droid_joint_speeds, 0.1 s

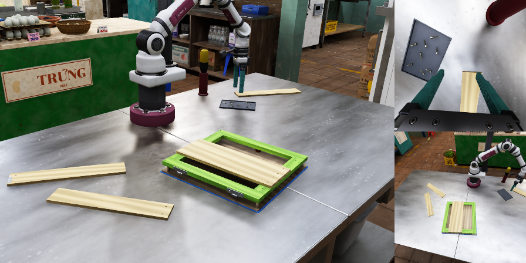R joints -83 46 92 -15 51 14, 52 440 50, 1 -2 -100, -84 54 -2, 76. Camera 1113 -875 559, -65 65 -40, 70 71 2

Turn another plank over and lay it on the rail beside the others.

[-0.14, 0.42, -0.46, 0.01, 0.08, -0.01, 0.05]
